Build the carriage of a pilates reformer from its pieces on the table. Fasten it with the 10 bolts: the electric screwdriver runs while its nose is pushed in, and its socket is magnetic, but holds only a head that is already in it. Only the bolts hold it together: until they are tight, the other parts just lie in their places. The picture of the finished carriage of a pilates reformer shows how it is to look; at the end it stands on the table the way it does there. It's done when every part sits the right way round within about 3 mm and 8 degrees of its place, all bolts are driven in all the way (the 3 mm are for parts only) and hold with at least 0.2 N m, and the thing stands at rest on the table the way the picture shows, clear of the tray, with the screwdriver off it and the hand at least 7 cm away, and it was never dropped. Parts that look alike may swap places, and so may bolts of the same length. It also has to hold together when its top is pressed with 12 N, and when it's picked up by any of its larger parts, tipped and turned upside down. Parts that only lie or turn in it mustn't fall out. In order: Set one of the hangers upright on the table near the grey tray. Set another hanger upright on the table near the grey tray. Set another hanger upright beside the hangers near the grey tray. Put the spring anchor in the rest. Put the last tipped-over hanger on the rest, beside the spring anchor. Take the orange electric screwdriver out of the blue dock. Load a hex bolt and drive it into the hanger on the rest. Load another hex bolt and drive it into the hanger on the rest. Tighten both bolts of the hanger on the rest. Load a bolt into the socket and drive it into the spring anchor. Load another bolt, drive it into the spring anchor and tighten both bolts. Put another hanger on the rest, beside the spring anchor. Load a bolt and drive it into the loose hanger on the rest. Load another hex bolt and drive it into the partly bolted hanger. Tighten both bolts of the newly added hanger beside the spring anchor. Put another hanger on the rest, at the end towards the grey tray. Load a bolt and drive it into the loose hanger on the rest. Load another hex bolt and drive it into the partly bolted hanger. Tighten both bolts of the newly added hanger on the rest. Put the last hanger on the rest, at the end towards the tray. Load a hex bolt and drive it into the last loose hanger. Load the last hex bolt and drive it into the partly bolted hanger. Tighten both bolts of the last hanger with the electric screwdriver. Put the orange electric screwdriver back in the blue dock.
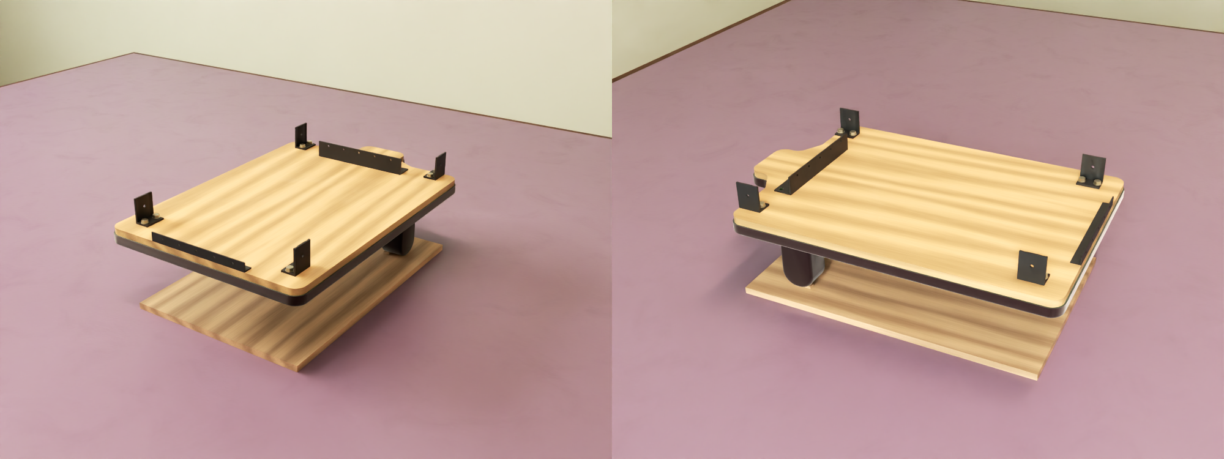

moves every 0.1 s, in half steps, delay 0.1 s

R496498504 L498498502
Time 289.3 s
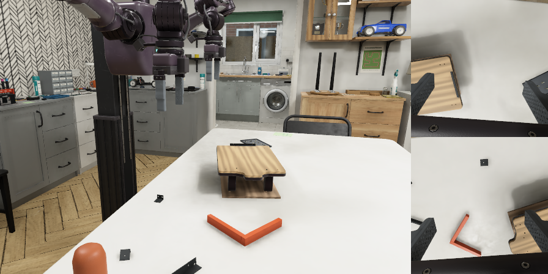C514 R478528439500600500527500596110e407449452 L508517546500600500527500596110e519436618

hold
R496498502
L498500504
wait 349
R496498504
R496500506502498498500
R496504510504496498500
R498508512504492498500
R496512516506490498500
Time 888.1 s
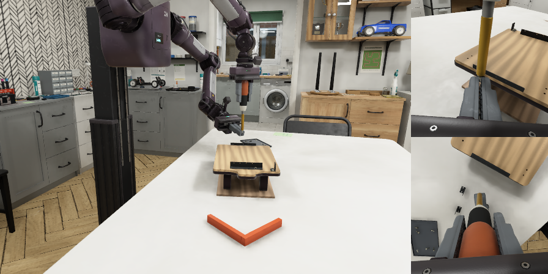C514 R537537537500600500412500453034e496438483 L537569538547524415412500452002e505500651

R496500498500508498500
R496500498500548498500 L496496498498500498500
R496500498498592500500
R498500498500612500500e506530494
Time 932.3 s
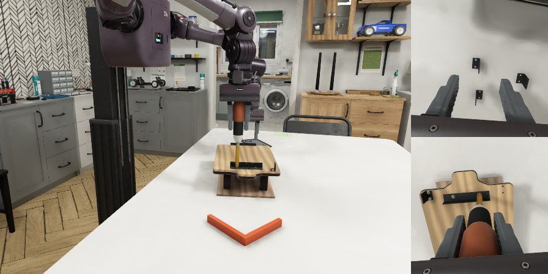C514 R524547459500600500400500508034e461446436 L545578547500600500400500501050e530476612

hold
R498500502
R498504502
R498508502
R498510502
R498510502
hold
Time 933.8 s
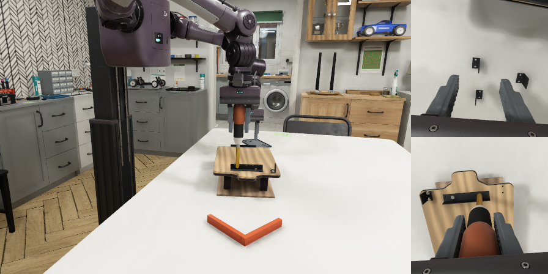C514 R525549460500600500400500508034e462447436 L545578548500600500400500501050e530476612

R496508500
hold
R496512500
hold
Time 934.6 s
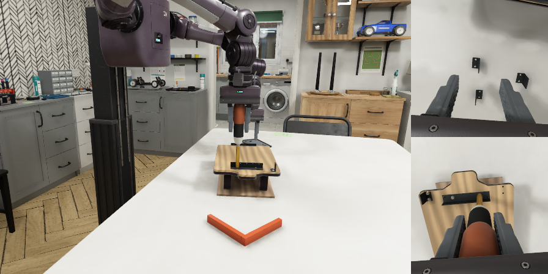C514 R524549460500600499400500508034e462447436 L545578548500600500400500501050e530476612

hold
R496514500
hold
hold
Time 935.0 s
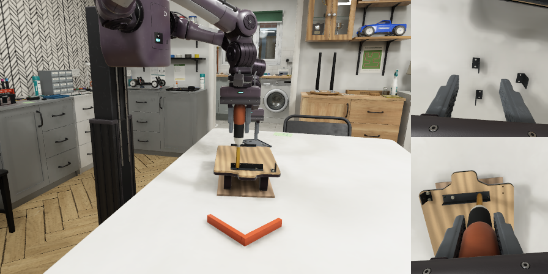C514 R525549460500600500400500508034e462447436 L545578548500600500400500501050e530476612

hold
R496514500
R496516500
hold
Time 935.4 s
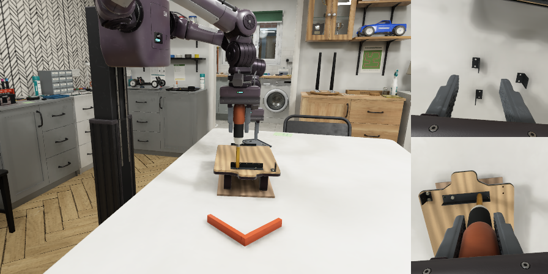C514 R525549460500600500400500508034e462447436 L545578548500600500400500501050e530476612

hold
R496518500e506518500
hold
hold
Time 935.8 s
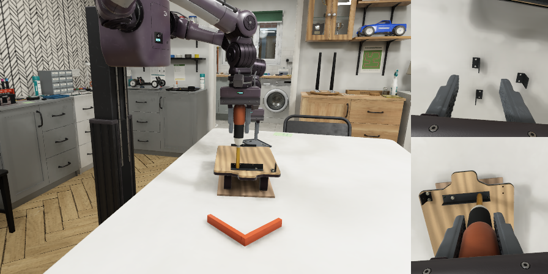C514 R525549460500600499400500508034e462448436 L545578548500600500400500501050e530476612

R496514500
R496504500 L500500500
R496496498
R496492500
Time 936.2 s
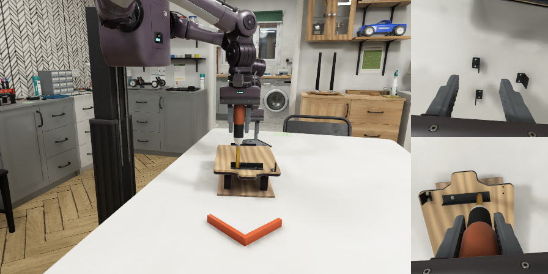C514 R525549460500600500400500508034e461448435 L545578547500600500400500501050e530476612

R496494500
hold
R498494502
hold
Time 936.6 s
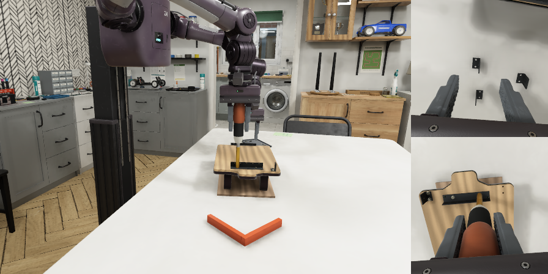C514 R525548460500600500400500508034e461448435 L545578548500600500400500501050e530476612

hold
hold
hold
hold
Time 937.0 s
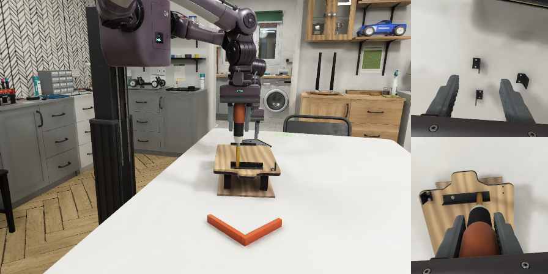C514 R525548460500600500400500508034e461448435 L545578547500600500400500501050e530476612

hold
hold
hold
hold
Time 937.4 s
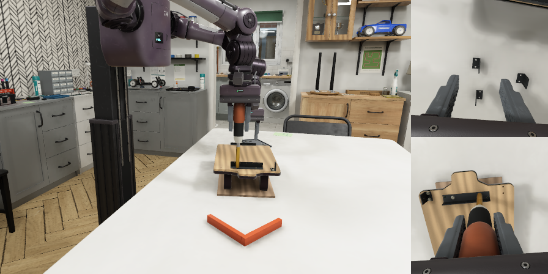C514 R525548460500600500400500508034e461448435 L545578547500600500400500501050e530476612

hold
hold
R498498500
R500510502
R500518502
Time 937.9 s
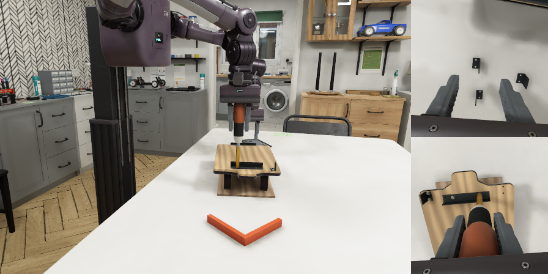C514 R525548460500600500400500508034e461448435 L545578548500600500400500501050e530476612

R500508502498500500500
R500494500
R498492500
R498494500
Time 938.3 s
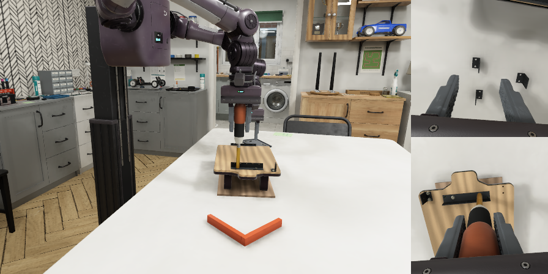C514 R525549460499600500400499508034e462448436 L545578548500600500400500501050e530476612

hold
R498496500
R496506502
R496514502
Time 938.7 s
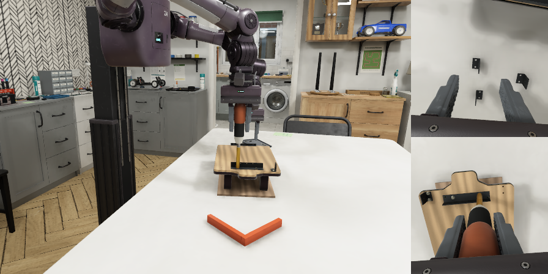C514 R525549460500600500400500508034e462448436 L545578547500600500400500501050e530476612

R496506502
R496494500
R496492500
R496492500
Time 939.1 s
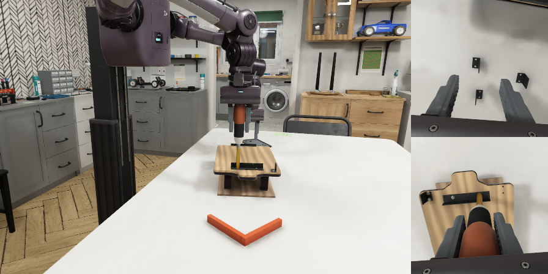C514 R525549460500600500400500508034e461448435 L545578548500600500400500501050e530476612

hold
R496496502
R496508500
R496514500
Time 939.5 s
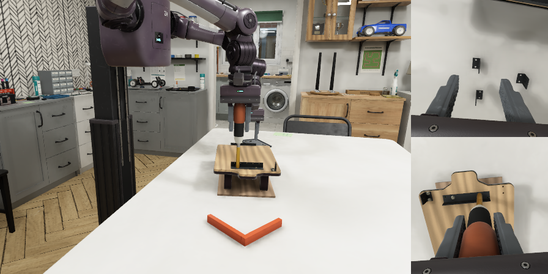C514 R525548460500600500400500508034e461448435 L545578547500600500400500501050e530476612

R496506500
R496494498
R498492498
R498494500
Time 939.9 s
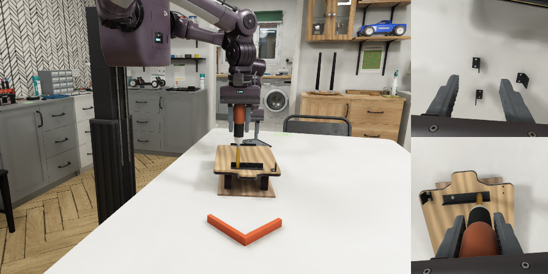C514 R525549460500600500400500508034e461448435 L545578548500600500400500501050e530476612

hold
hold
hold
hold
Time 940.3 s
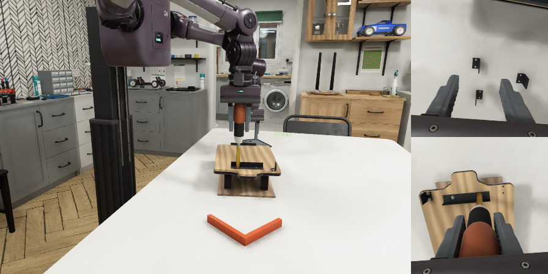C514 R525548460500600500400500508034e461448435 L545578548500600500400500501050e530476612

hold
hold
hold
R496506500
R496516502
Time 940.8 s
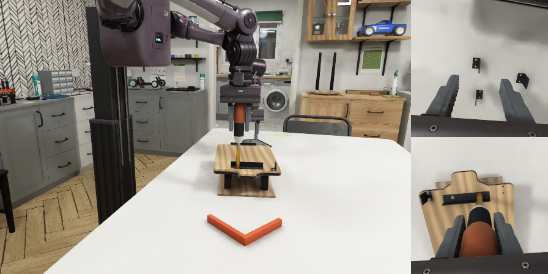C514 R525548460500600500400500508034e461448435 L545578548500600500400500501050e530476612

hold
R498504500
R498500500
R496496498
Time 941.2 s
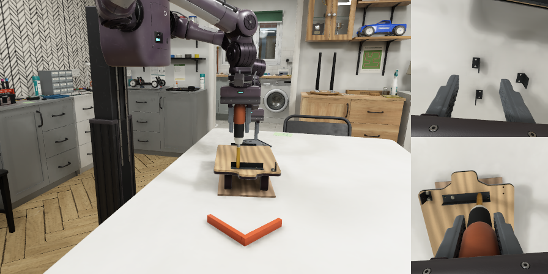C514 R525549460500600500400500508034e462449435 L545578548500600500400500501050e530476612

R496494500
R496494500
R496494500
hold
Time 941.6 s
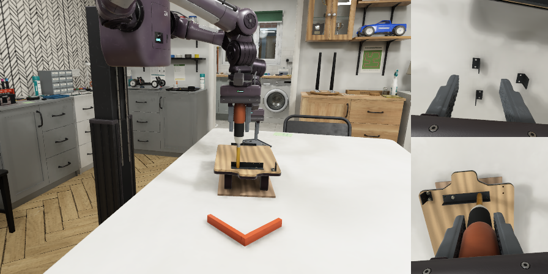C514 R525548460500600500400500508034e461449435 L545578547500600500400500501050e530476612

hold
hold
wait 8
R498494500
R498494500498490502500
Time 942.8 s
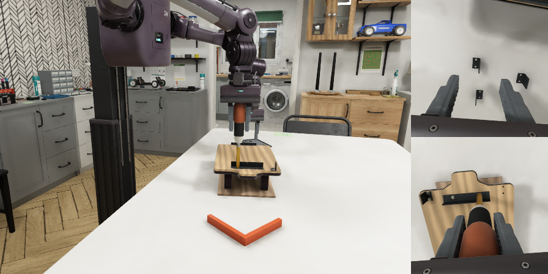C514 R525548460500600500400500508034e461449435 L545578548500600500400500501050e530476612

R498492500498478500500
R496488502496490500500
R496484502496514500500
R498486502498518500500
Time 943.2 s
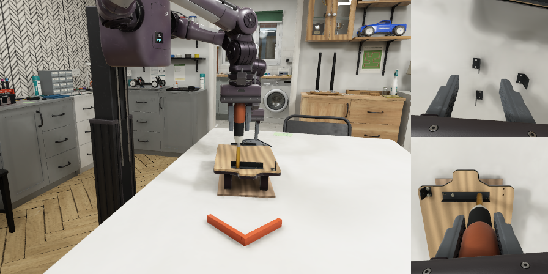C514 R525548460500600500400500500034e461448435 L545578547500600500400500501050e530476612

R500494504
R506498502
R514498502
R532498499e534496521
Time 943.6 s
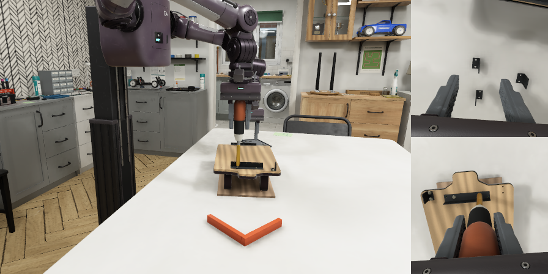C514 R526547459500600499400500508034e462448436 L545578547500600500400500501050e530476612

R550498499
R556496501
R548496501
R526496500
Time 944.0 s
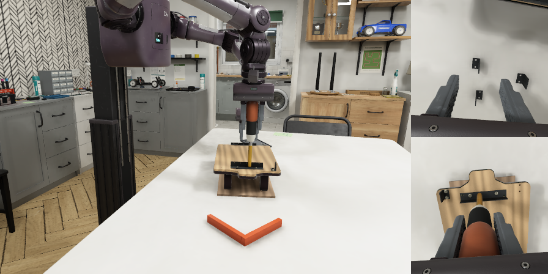C514 R537547459500600499400500508034e471448442 L545578547500600500400500501050e530476613

R506496502
hold
hold
R498496502
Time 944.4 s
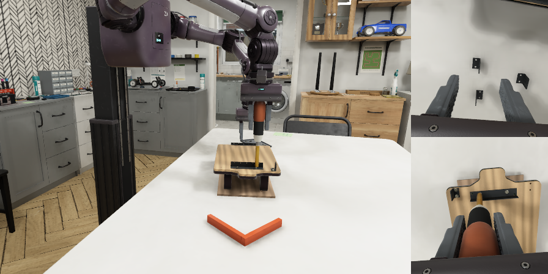C514 R539547459500600499400500508034e472448442 L545578547500600500400500501050e530476613

hold
hold
hold
hold
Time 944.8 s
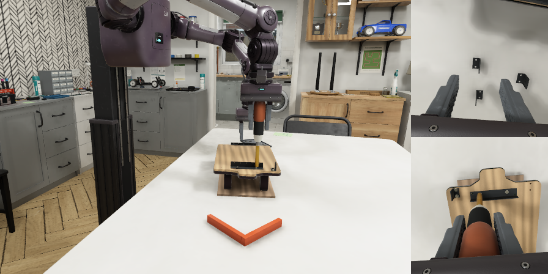C514 R539547459500600499400500508034e472448442 L545578547500600500400500501050e530476613

hold
hold
hold
hold
R498496502
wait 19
R496494502
hold
hold
R496496502
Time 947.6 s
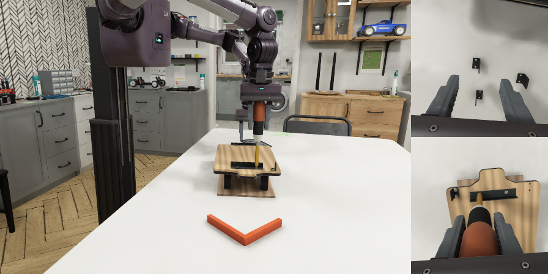C514 R539547459500600499400500508034e472448442 L545578547500600500400500501050e530476613

hold
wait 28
R498500504
R498506502
R500514502
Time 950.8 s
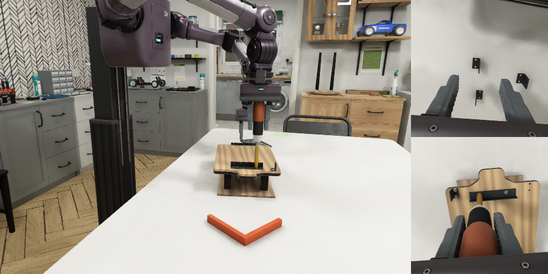C514 R539548459500600499400500508034e472449442 L545578547500600500400500501050e530476613

R500516502
R498508502
R498502500
R498498500
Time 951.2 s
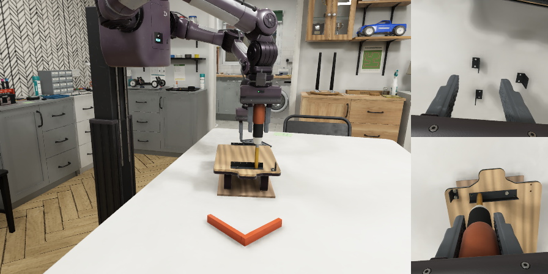C514 R539549459500600499400500508034e472449443 L545578548500600500400500501050e530476612

R498496502
R500496502
R500494502
hold
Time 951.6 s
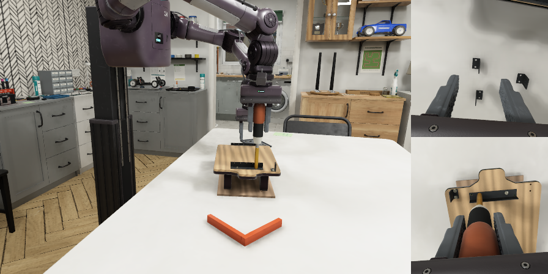C514 R539548459499600499400499508034e472449442 L545578547500600500400500501050e530476612

hold
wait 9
R498500502
R498512502
R498516500
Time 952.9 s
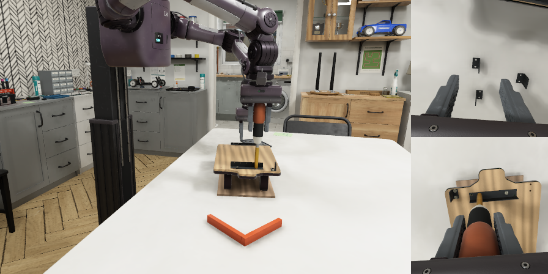C514 R539549459499600499400500508034e473449443 L545578548500600500400500501050e530476613

R498508500
R498502500
R498496500
R498494500
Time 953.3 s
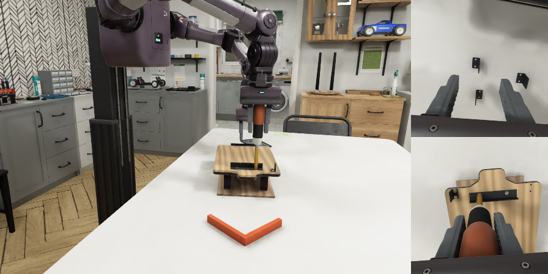C514 R539549459499600500400499508034e473450443 L545578548500600500400500501050e530476612

R498492500
R498492500
hold
R498494500
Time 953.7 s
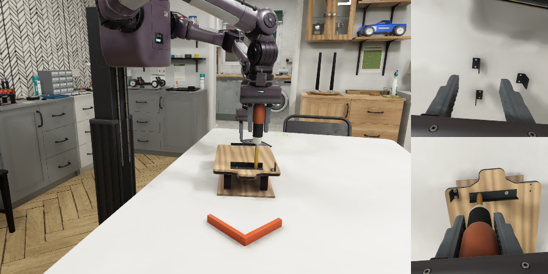C514 R539548459500600500400500508034e472449442 L545578547500600500400500501050e530476613

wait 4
R498498500
R498508500
R498518500
hold
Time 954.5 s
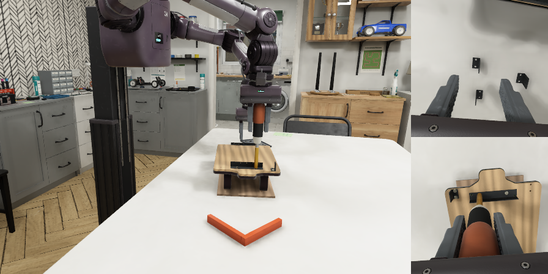C514 R538549459500600500400500508034e472450442 L545578548500600500400500501050e530476613

R498504498
R500498498
R500494498e506494506
R498494500
